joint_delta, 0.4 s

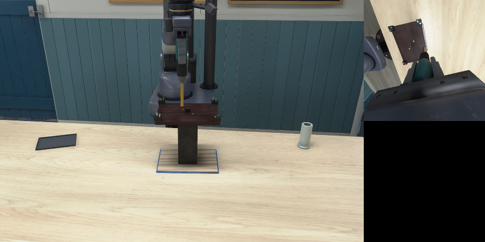R joints -10 32 48 1 101 -90, 552 91 395, -1 1 -100, 98 17 -1, 34. Torso joints 466. Base. Camera 1507 201 649, -90 -10 -43, -11 99 -1

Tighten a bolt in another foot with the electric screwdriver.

R574495501500501426466 B500500500
